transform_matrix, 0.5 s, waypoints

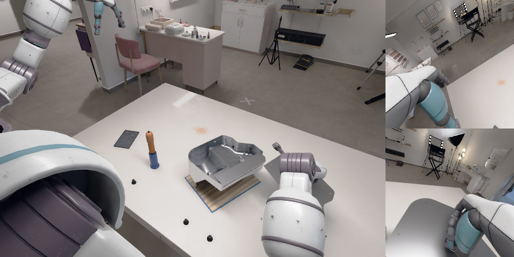R 680 -457 188, 19 13 -97, 78 -62 7, 0, tips 25 44 133, 28 67 135, 9 55 79. L 692 522 599, 0 0 -100, -100 0 0, 119, tips 21 14 152, 30 -130 154, 6 -130 154. Base. Camera 16 -441 884, 63 46 -63, 58 -81 -1
right matrix: 0.598 0.780 0.186 0.680 0.772 -0.623 0.129 -0.457 0.217 0.066 -0.974 0.188; gripper: 0.000; thumb: 0.025 0.044 0.133; index: 0.028 0.067 0.135; middle: 0.009 0.055 0.079
left matrix: -0.001 -1.000 0.000 0.692 -1.000 0.001 -0.003 0.522 0.003 0.000 -1.000 0.599; gripper: 0.119; thumb: 0.021 0.014 0.152; index: 0.030 -0.130 0.154; middle: 0.006 -0.130 0.154
base: 0.000 0.000 0.000

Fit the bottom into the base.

right matrix: 0.589 0.786 0.188 0.679 0.777 -0.615 0.135 -0.452 0.222 0.067 -0.973 0.191; thumb: 0.028 0.057 0.126; index: 0.031 0.053 0.127
left matrix: 0.000 -1.000 0.000 0.691 -1.000 0.000 0.000 0.523 0.000 0.000 -1.000 0.599
